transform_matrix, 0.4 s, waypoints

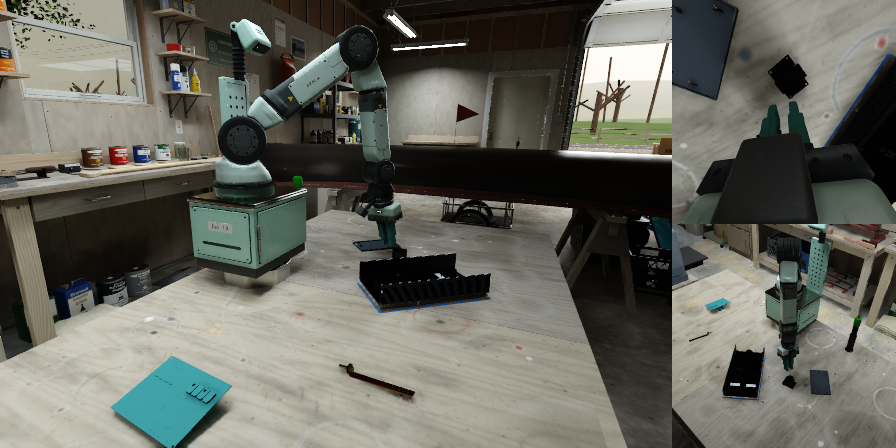R 311 260 73, 13 20 -97, 96 -25 7, 16. Camera 613 -800 418, -40 88 -26, 91 42 1
matrix: 0.233 0.964 0.126 0.311 0.947 -0.255 0.195 0.260 0.220 0.074 -0.973 0.073; gripper: 0.016

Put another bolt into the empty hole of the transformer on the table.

matrix: -0.006 0.968 0.250 0.264 0.998 0.023 -0.065 0.299 -0.069 0.249 -0.966 0.099
